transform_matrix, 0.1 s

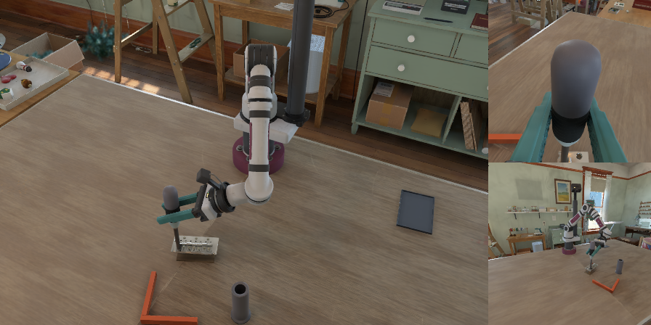R 461 -27 943, 31 -85 -42, -94 -34 -1, 34. Camera 989 458 1718, -66 -34 -67, -45 89 -1
matrix: 0.138 -0.940 0.313 0.461 -0.402 -0.342 -0.849 -0.027 0.905 -0.009 -0.425 0.943; gripper: 0.034

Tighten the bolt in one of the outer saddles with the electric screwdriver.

matrix: 0.134 -0.941 0.311 0.460 -0.407 -0.338 -0.848 -0.027 0.903 -0.013 -0.429 0.937; gripper: 0.000
